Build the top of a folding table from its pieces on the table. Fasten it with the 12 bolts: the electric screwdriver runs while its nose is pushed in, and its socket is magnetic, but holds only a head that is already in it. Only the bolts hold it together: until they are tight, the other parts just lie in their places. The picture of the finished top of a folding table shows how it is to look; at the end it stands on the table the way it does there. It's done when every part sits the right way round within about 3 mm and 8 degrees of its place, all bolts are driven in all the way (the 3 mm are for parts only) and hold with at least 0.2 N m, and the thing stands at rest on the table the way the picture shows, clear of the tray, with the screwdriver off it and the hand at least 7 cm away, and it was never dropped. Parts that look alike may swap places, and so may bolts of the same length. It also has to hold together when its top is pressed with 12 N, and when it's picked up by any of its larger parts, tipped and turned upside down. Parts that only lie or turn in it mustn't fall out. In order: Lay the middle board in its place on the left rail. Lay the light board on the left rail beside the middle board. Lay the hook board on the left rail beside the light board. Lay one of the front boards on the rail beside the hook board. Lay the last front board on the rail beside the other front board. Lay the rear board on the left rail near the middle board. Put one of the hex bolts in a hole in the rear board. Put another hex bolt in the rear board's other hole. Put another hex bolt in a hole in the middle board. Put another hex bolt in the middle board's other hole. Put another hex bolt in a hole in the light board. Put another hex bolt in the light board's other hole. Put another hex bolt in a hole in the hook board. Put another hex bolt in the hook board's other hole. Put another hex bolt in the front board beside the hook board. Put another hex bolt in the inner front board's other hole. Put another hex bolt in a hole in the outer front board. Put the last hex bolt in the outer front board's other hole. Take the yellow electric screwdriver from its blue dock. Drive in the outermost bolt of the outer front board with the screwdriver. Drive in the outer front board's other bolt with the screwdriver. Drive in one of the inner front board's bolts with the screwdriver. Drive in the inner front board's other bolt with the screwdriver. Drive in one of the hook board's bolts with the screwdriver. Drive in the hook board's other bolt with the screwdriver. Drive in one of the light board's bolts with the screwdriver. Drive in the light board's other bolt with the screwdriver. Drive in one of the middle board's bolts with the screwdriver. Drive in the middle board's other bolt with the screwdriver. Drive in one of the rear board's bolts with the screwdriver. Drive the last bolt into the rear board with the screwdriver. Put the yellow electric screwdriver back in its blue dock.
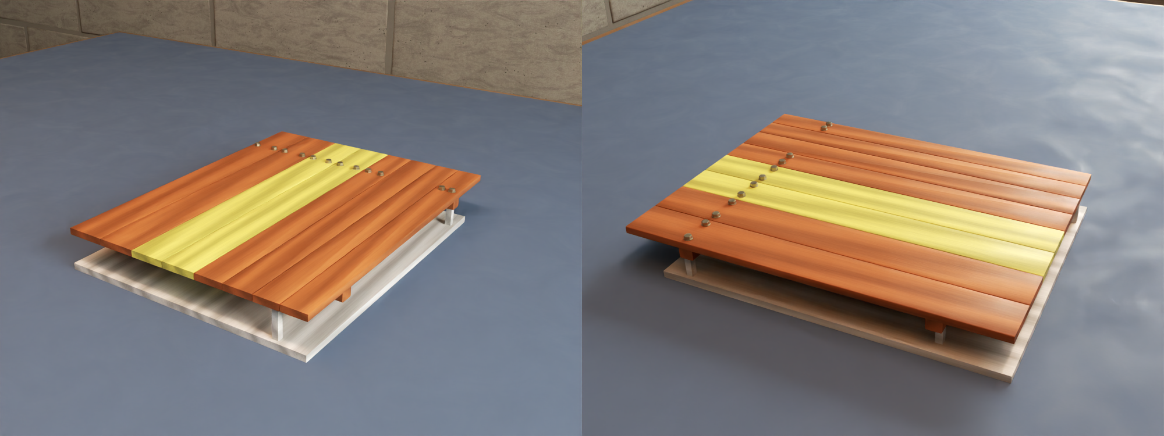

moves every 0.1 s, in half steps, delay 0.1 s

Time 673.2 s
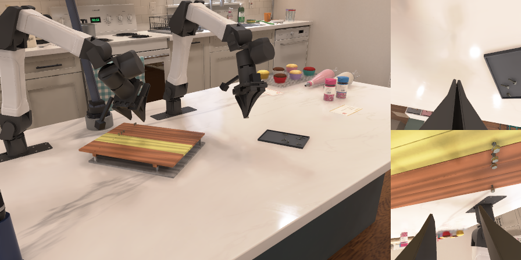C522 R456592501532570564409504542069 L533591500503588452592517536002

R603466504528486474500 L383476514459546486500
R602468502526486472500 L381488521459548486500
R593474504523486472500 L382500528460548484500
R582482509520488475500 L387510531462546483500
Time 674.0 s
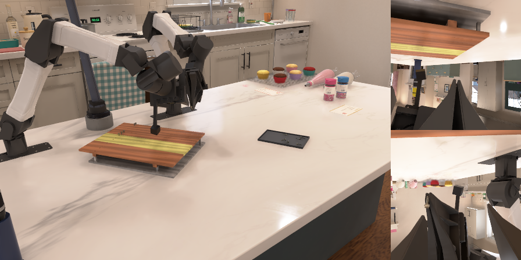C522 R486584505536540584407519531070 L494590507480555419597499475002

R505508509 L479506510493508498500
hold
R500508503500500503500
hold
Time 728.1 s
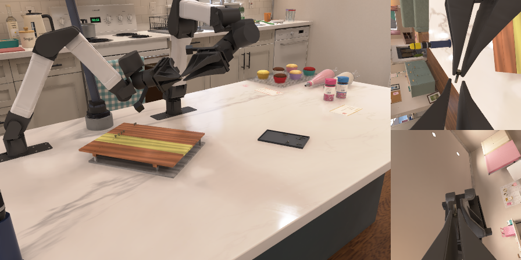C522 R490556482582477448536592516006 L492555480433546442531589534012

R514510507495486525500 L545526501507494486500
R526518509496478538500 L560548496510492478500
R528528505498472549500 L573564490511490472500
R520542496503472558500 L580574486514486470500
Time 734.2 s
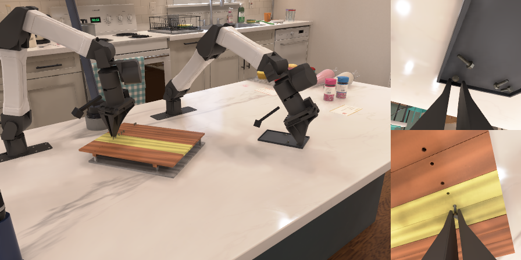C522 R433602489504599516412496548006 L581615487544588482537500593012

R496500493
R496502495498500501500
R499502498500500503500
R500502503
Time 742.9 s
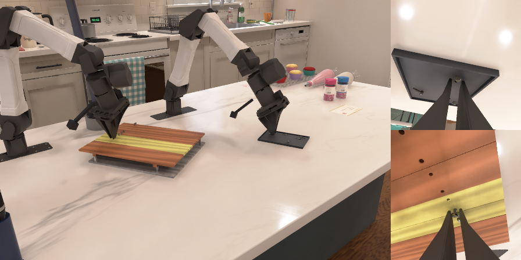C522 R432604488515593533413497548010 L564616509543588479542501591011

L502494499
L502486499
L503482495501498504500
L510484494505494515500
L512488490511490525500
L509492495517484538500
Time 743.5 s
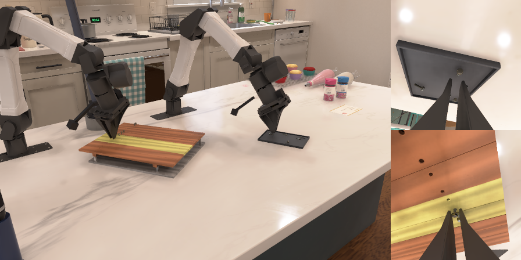C522 R432604488515593533412497548010 L564613509540590481540502591011

L501494502520482541504
L495494507516484534500
L492494507511488525500
L494492505507490518497
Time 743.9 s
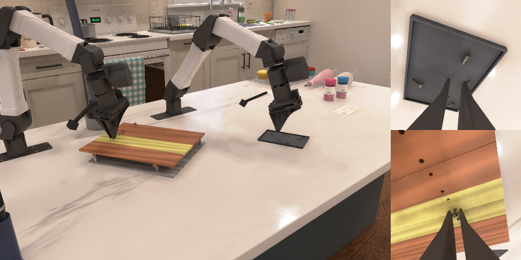C522 R432604488515593533413497548010 L565612508518598495530499595015

L498494501505494512500
R498498501 L498498501502496506500
L500500500501496504500
hold
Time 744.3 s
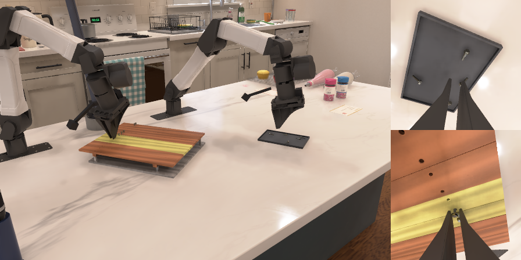C522 R432604489515593533412497548010 L564610509508600501527497596012

hold
hold
L495510504
hold
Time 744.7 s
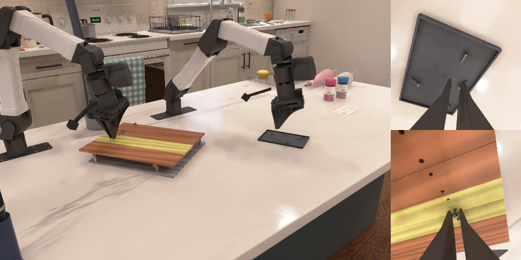C522 R432604489515593533412497548010 L565608508509600500526498597012

hold
hold
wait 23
L497504500498504501500
L496502495497510500500
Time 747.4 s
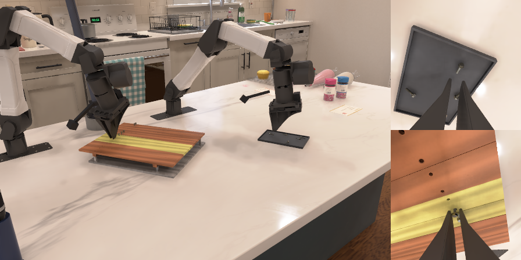C522 R432604489515593533412497548010 L564609509508600501526497597012

L499504498497516500500
L499508498497522500500
L499510496497522500500
L499512496498516501500
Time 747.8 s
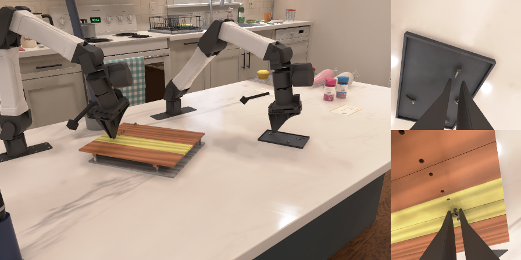C522 R432604489515593533412497548010 L564611509508600499535498594012

L500510497
L497512497498504501500
hold
L497508500
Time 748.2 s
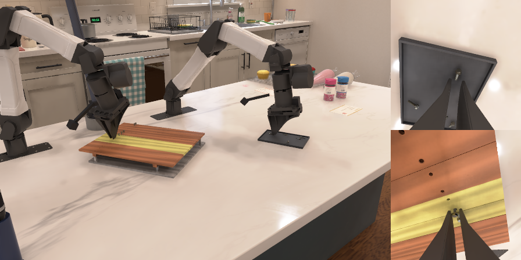C522 R432604489515593533412497548010 L564613508507600497542499591012

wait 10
L499506498
L500506500
L498506501
L500506503
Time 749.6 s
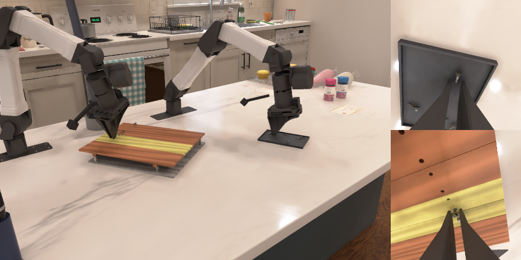C522 R432604489515593533412497548010 L564613509507600498542499591012

L500506503501500502500
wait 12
L498506501
L497508503501500502497
L500508506
hold
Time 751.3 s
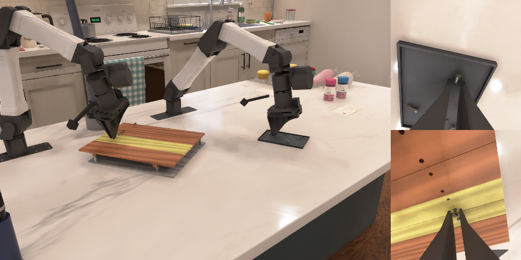C522 R432604489515593533412497548010 L564614509508600498542499591008

L498508501501500502497
hold
hold
hold
L497508503501500502497
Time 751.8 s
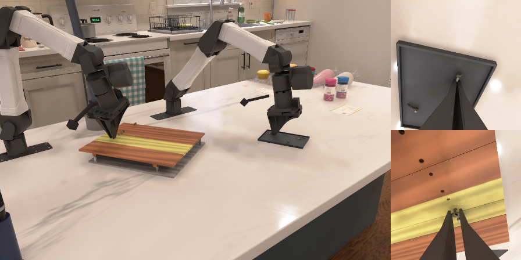C522 R432604489515593533412497548010 L564614509507600498542499591002

hold
hold
L498508504501500502507
hold
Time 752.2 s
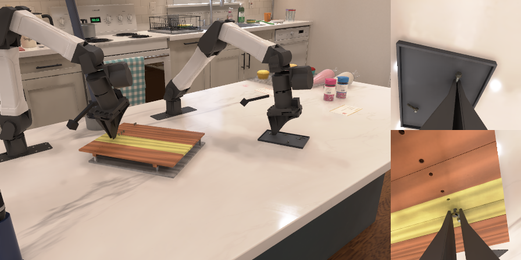C522 R432604489515593533412497548010 L564614509508600498542499591002

hold
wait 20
R499500498 L500506503
R499502498 L500504503500498503500
R500502500501500502500 L500502500
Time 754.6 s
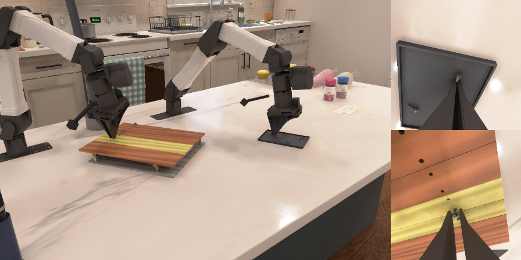C522 R432604488515593533413497548010 L564614509507600498542499591002

R500500500 L500500500500500500500
R501490502499500498500 L499494498
R508480503498498494500 L496486501500500500500
R523472499494500487500 L488480495497498503500
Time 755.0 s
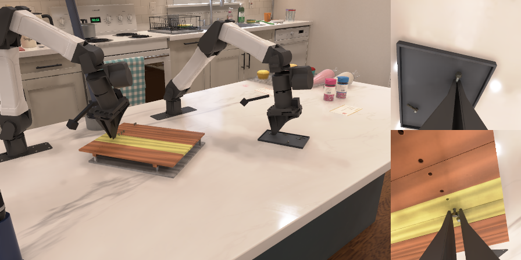C522 R432603489515593533412497548010 L563613509507600498542499591002

R543468498490500479500 L483474486493496504500
R567464498487502469500 L475472474485492505500
R588464498485504461530 L463474463478486508500
R599474499481506456500 L440478452467480517500
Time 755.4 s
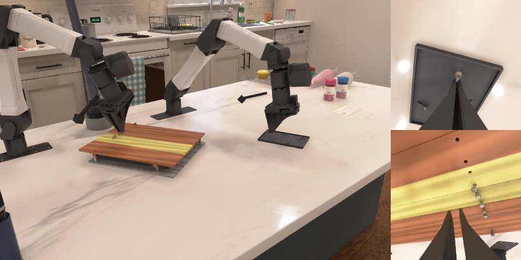C522 R442598488529592527414514549010 L559610506504600492538506592002

R606486504482508455500 L419482446463474527500
R610492511484510453500 L402482447462472535500
R609496517488512452500 L396480452463472540500
R606490525491516450500 L392472466463474543500
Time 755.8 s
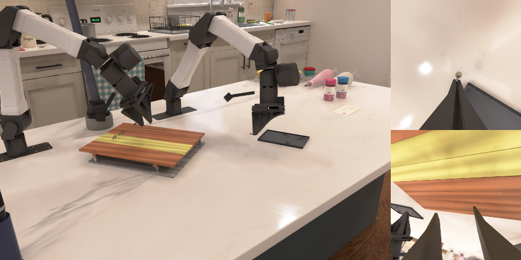C522 R463594490559580514427546550040 L544607496489594467518534592002

R603482530494518447500 L388464477464476544500
R591476532497516450500 L389460487468480546500
R576476530501514455500 L391458493471484546500
R561484524503510466500 L393456505472486548500
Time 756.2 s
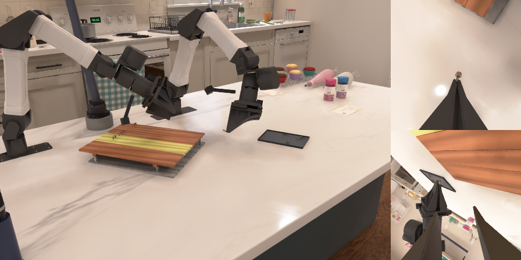C522 R485589496586551503457570557040 L520600491468574441487558580002

R547492518503506479500 L400456515475488548500
R534500505 L413458522480492544500
R523502499499502496500 L426462521484496537500
R513500502 L446470517488498526500
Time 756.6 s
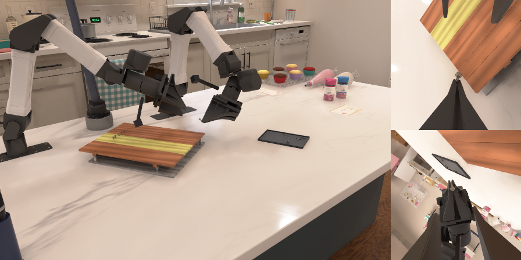C522 R491588497590543501465573559040 L504594495454555430466561571002

L465480512493500516500
L484490506497500508500
hold
L494498502
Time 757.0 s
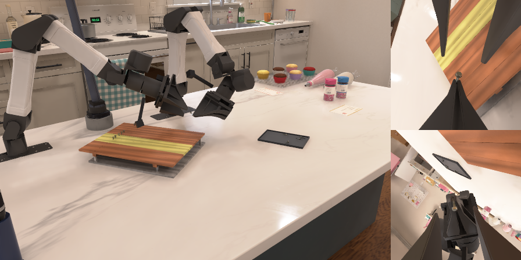C522 R492588498591542501465573558040 L498591497449547428459560568002

L496496501
hold
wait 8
R508498501
R510498502
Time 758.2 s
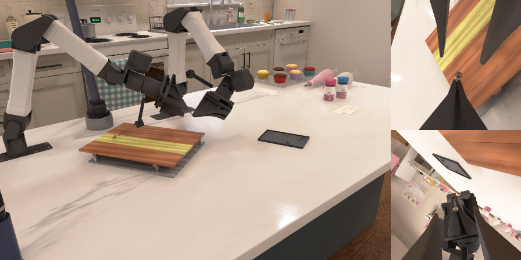C522 R492588498591542501465573558040 L498591497449547428459560569002

R513500502497500497500
R515502505
R519504507
R518504506499500498500
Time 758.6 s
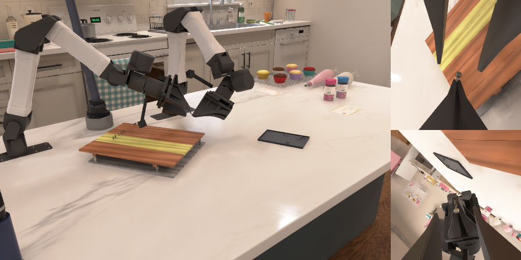C522 R494589499591542501466574558040 L498591497449547428459560569002

R514502504
R510502502
R507500502499500498500 L497496500
hold
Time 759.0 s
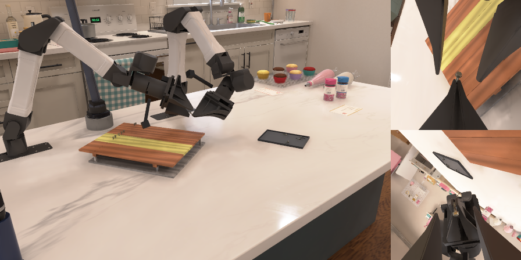C522 R496589499591541500466574557040 L498591497449547428459560569002

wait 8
R503498500
R501496502499500498460
R501496504
hold
hold
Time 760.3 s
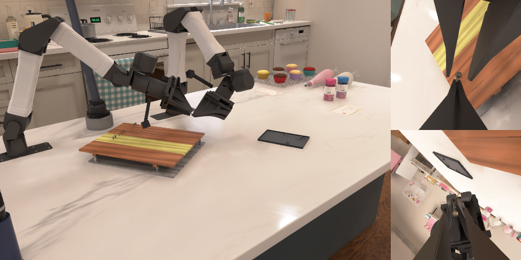C522 R496589499591541500466575557009 L498591497449547428459560569002

hold
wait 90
L497496500498500501514
L497496500498500501510
hold
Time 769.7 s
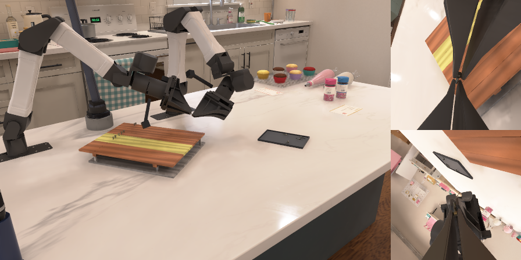C522 R496589499591541500466575557006 L498591497449547428459560568012

hold
R500496500502500499500 L500494500
R492492499 L505492503497500500500
R480492499503500503500 L512490505497500497500
R466498485503502510500 L528498505502500490500
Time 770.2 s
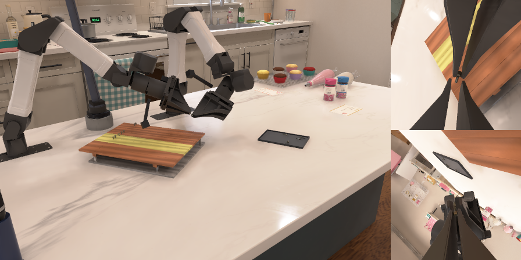C522 R494589498591542500466574558006 L499590497450547428459561568012

R449506475507502520500 L545508501507502484500
R428520462512504532500 L564522495511504472500
R411528455515508542500 L580530489514508461504
R403528457519510547500 L593536489516510454500
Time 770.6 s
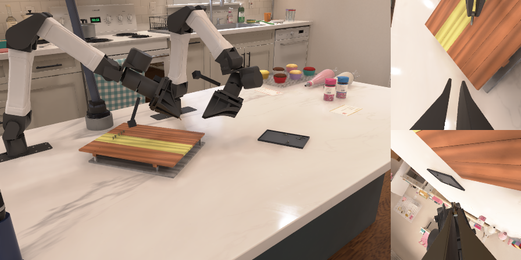C522 R484591493583556501456565562006 L508593497456557431469562572012

R396526462522512547500 L602542489519514452500
R392518469524512546500 L604546492522514452500
R387510476524514543500 L604546495524516451504
R385500480522516541500 L605542502525518452497
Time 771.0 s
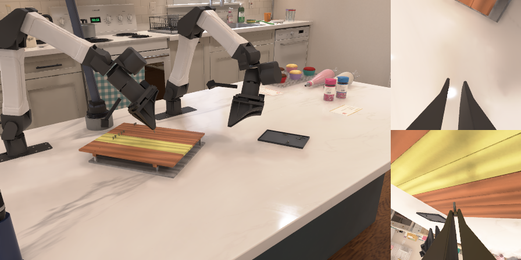C522 R461598485558581506443535575006 L530601494475580445500556583016

R385494486524516540500 L608538510526520454500
R386496493524516540500 L612534520529520457500
R395498498522516534500 L609532528530520458500
R419500504517512525500 L601526532531520463500
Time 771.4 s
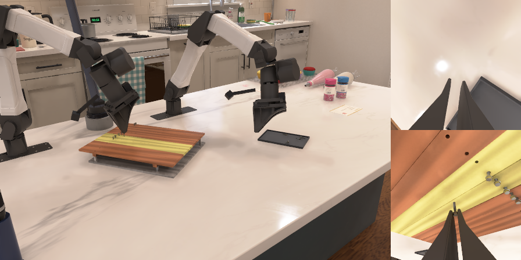C522 R441598483537592513445511583006 L549607497492592462523539589013

R443504504513510518500 L594520533529520467500
R470512505508506512500 L583512532526518472500
R487516503 L569508531523516475500
R494512502 L558506527520514480500
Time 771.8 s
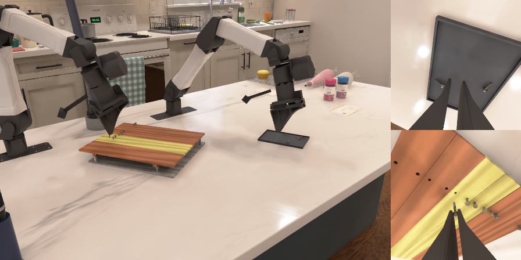C522 R431599484527595517449499586006 L567610504510598482542512590013

L545506522517510486500
L531506515512506490500
L519504510508504493500
hold
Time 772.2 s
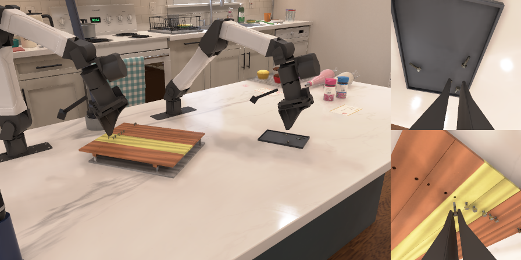C522 R431600483527595517449499586006 L573610507517598489548501588013

hold
hold
L498514507
hold
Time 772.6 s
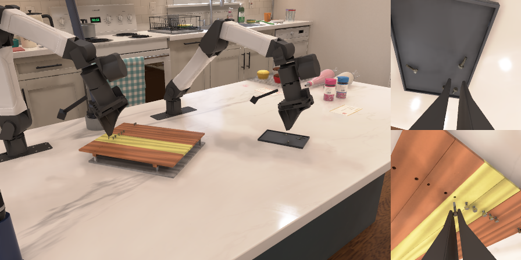C522 R431600483527595517449499586006 L575609506519597488548501588013

hold
hold
hold
hold
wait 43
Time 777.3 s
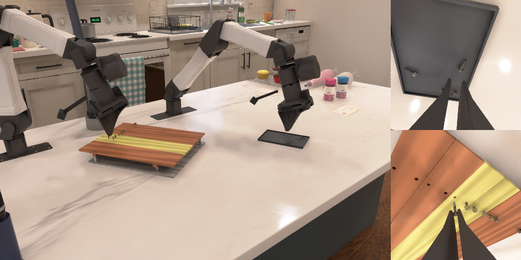C522 R431600483527595517449499586006 L575609506519598489548501588013

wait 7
L497510508
R500502500500500497500 L500504503500502500500
R501502502500500494500 L500500500499504498500
R500504503502500493500 L503504503499504498500
R500506500502502493500 L505504506497504500500
R500508503 L501504502498506501500
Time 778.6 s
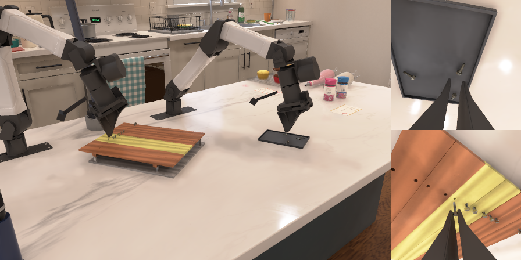C522 R431601484529594517449500586006 L575610506518598488549501587013

R501508502502500496500 L501502502
R500508500502500499500
R498508501 L500506500
R500504500501500502500 L500510500
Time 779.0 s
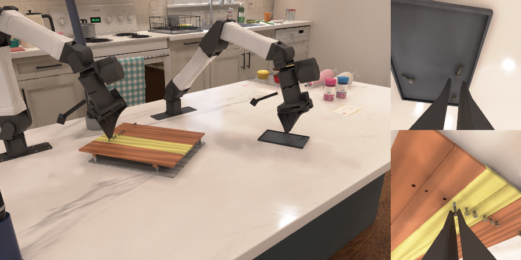C522 R431602484531593518449501586006 L575611507518598488551502586013

R503504500 L498512501
R504504502500498500500 L495512497
R504502505 L497512497501500502500
R500500503499500498500 L497508497
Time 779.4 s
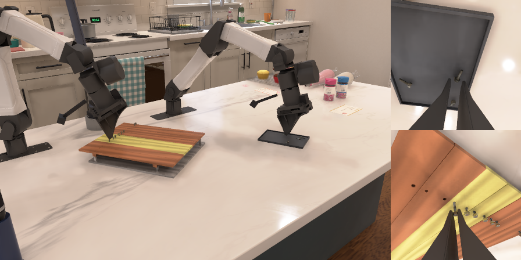C522 R431602484531593518449500586006 L574613506518598488552501586013

R497500503 L497506497
R493498501
R493500498501500502500 L496506495
R497502497
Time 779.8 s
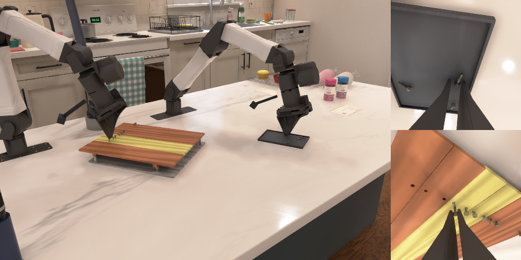C522 R431602484532593517449501586006 L574614506517598488552501586013

R502504499 L496506495
R503502500
R503500503500500497500 L495506497
R502500499503500492500
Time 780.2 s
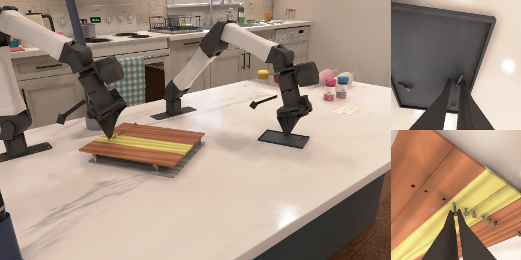C522 R431602484531593518449501586006 L574614506517598488552501586013

R500502497508500485500 L495506497501500502500
R500502500510500481500
R498500501510502481500
R500500500510502481500
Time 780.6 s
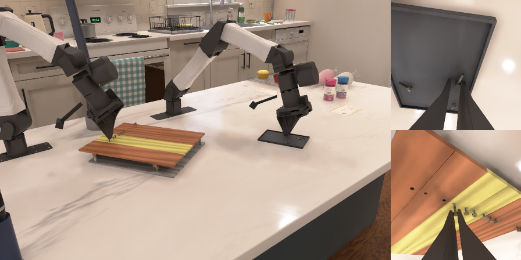C522 R431603484542588523450501587006 L574614506518598488552501586013

R500502500508500482500
R497508500
R498510501503500497500
R498508501
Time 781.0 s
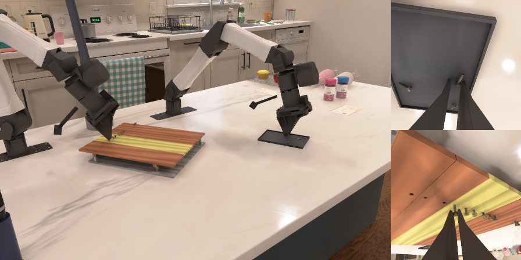C522 R431604484548584526450502587006 L574614506518598488552501586013

hold
hold
hold
hold
